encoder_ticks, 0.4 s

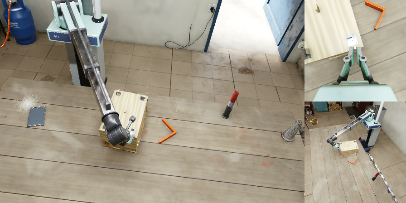R joints -29 86 279 279 28 -109 -127, 812 542 175, -55 20 -81, 33 94 0, 6. Torso joints 695. Base. Camera 1567 637 1339, -66 -1 -75, -10 99 8
1716,3030,279,279,2369,804,599,6,695,0,0,2048

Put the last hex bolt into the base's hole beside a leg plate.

1715,3028,279,279,2368,805,598,0,695,0,0,2048
